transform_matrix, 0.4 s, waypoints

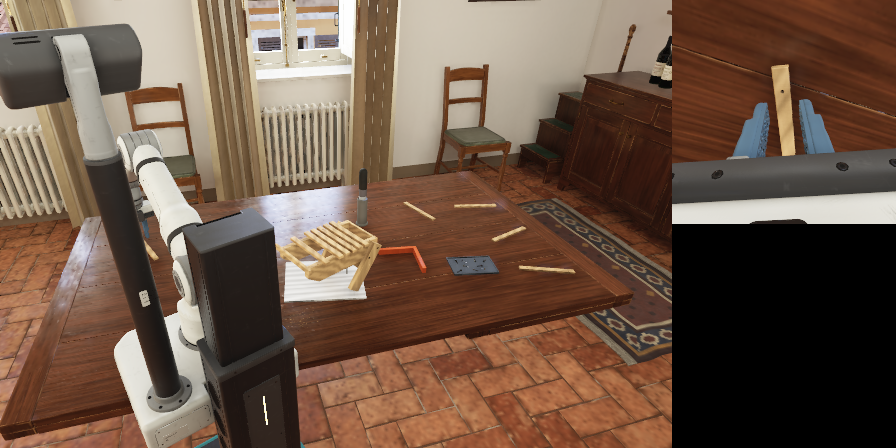R 731 11 31, 0 0 -100, 6 -100 0, 28. Base. Camera -782 227 874, 70 -50 -50, -58 -82 0
matrix: 0.998 0.064 0.000 0.731 0.064 -0.998 0.003 0.011 0.001 -0.003 -1.000 0.031; gripper: 0.028
base: 0.000 0.000 0.000

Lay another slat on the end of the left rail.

matrix: 0.998 0.064 0.001 0.732 0.064 -0.998 0.003 0.012 0.001 -0.003 -1.000 0.015
